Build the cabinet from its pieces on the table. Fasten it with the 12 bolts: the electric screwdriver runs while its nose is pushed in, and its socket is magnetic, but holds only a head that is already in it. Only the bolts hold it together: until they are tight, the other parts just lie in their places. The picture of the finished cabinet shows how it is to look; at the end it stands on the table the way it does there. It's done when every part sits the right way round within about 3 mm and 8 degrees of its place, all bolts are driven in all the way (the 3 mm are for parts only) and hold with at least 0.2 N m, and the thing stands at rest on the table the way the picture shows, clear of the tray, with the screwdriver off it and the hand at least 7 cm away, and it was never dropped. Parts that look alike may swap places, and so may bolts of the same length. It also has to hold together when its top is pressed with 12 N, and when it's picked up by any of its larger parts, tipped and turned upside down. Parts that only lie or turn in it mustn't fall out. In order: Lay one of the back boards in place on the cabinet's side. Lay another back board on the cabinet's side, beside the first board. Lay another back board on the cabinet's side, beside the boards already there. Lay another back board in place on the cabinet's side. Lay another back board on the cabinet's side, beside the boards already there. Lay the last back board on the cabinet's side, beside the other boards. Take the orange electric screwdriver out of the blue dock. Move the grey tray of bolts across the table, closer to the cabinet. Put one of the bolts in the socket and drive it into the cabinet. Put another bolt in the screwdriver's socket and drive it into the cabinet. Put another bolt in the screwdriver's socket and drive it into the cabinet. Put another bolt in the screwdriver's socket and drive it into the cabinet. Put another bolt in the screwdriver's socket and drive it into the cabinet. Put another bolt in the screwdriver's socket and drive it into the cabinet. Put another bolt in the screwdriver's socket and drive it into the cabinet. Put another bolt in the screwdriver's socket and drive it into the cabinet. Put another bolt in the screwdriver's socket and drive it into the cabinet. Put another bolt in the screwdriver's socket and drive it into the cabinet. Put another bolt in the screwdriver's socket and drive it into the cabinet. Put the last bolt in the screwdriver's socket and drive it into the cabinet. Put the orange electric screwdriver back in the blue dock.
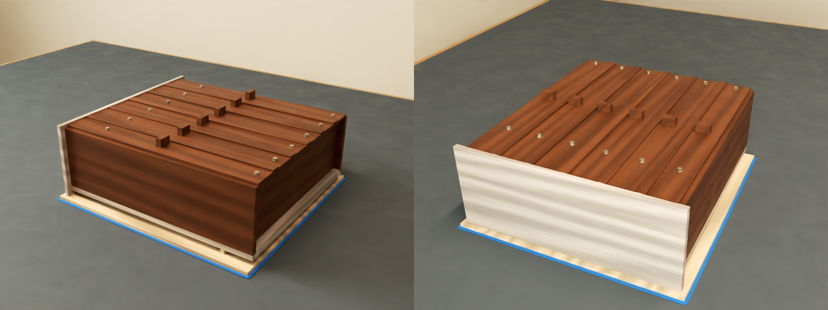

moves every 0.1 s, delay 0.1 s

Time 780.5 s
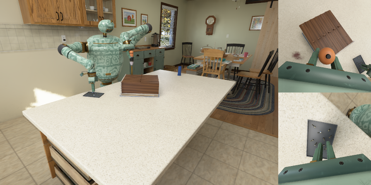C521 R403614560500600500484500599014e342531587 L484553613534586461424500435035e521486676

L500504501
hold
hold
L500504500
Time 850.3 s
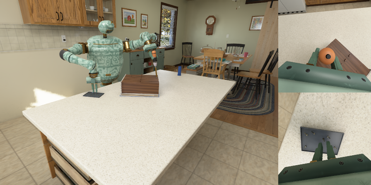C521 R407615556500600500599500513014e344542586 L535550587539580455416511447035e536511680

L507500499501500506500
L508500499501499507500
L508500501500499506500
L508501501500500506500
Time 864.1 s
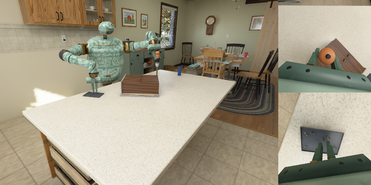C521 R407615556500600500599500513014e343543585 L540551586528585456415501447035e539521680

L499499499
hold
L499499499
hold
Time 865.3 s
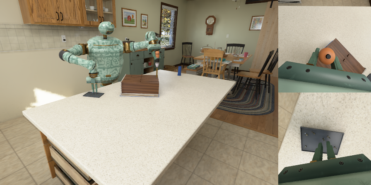C521 R407615556500600500599500513014e343543585 L540551587528585455415501447035e539521681

L501500500
hold
hold
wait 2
Le501518494
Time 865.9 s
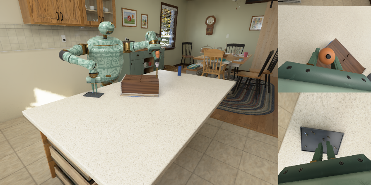C521 R407615556500600500599500513014e343543585 L540551586528585455415500447035e539521680

hold
L500501500
L500503500
L500504500
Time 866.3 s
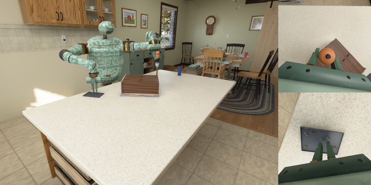C521 R407615556500600500599500513014e343542585 L540551586528585455415501447035e539526679

hold
L500503500
L500504500
hold
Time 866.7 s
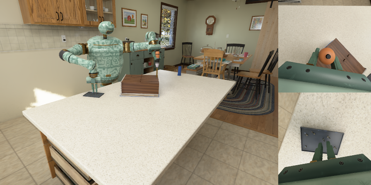C521 R407615557500600500599500513014e343542585 L540552586528585456415501447035e539526679

L501504500
hold
L500504501
L500504500
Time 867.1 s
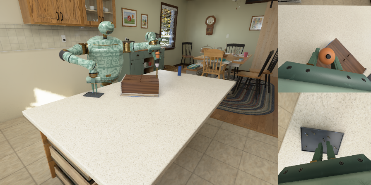C521 R407615556500600500599500513014e343542585 L540552586528585456415501447035e540526679

hold
L501504500
hold
hold
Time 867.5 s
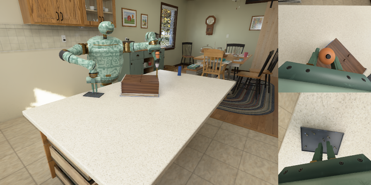C521 R407615556500600500599500513014e343542585 L540552586528585456415501447035e540526679

hold
Le501512496
L500504500
L500505500
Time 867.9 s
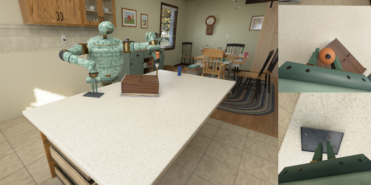C521 R407615557500600500599500513014e343543585 L540553586528585455415501447035e540529678

hold
hold
hold
L501505500
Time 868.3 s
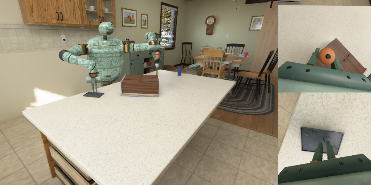C521 R407615557500600500599500513014e343543585 L540553586528585455415501447035e540529678

hold
hold
L500505500
hold
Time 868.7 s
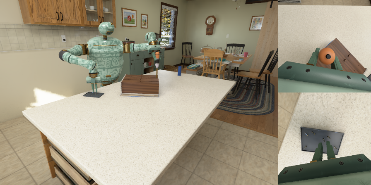C521 R407615556500600500599500513014e343543585 L540553586528585455415501447035e540529678

hold
hold
L501505500
hold
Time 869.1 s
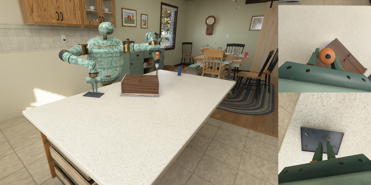C521 R407615557500600500599500513014e343543585 L540553586529585455415501447035e540529678

hold
hold
hold
hold
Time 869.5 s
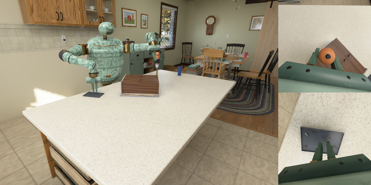C521 R407615557500600500599500513014e343543585 L540553586528585455415501447035e540529678

hold
L500505500
L500505500
hold
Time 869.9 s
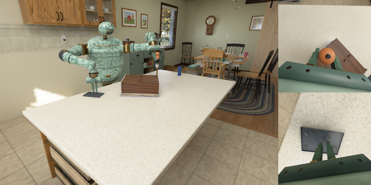C521 R407615557500600500599500513014e343543585 L540553586529585455415501447035e540529678

hold
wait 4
R500501500
R500505499
R501508499500499500503
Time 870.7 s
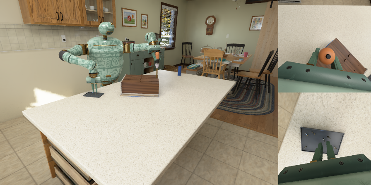C521 R407616556500600500599500513014e343544585 L540553586529585455415501447035e540529678

R501509500
R501509500500500500497
R500508500500500500500
R500506500
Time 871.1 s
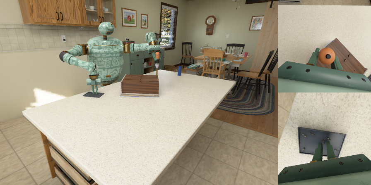C521 R407619556500600500599500514014e344546585 L540553586529585455415501447035e540529678

R500503500
R501501500
R501500500500500500497
hold
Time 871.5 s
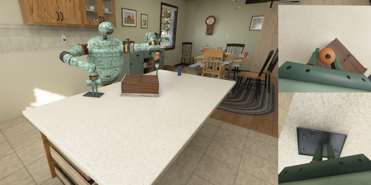C521 R407620556500600500599500514011e344546585 L540553586529585455415501447035e540529678

R500500500500500500497
hold
R500500500500500500497
hold
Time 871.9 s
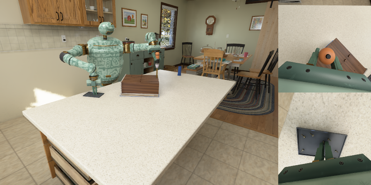C521 R407620556500600500599500514002e344546585 L540553586529585455415501447035e540529678

hold
hold
hold
R501500500500500500506
hold
R500500500
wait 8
R501497500 L500501500501501501500
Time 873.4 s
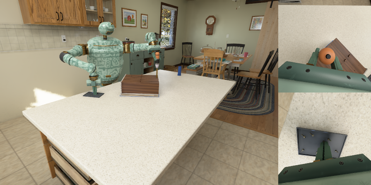C521 R407620556500600500599500514002e344546585 L540553586529585455415501447035e540529678

R501493500500501500500 L500495500501503501500
R504487503502504497500 L494487500501508500500
R509482508504509492500 L485481501500512500500
R514480514507515487500 L470477501500515501500
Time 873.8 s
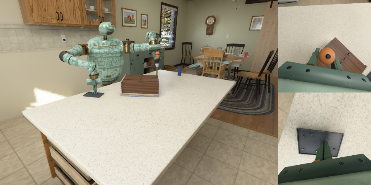C521 R410615557506600503600494507002e342545585 L538549586523585454410501457035e540528678

R519482519511521483500 L459484501500517500500
R524486522515524481500 L451492499500518500500
R527487524518526480500 L446497499500519500500
R527487526520526479500 L443499500500519500500
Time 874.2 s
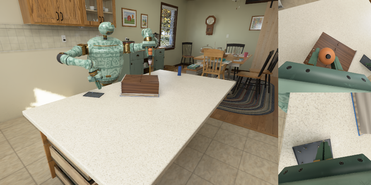C521 R420609566535593515591471470002e335551587 L518545586510585449402501482035e539526675

R526487527523525480500 L442499501500519500500
R527488526525523481500 L443499502500519501500
R529488526527522482500 L443500502500519501500
R529488527529520483500 L443501502500519500500
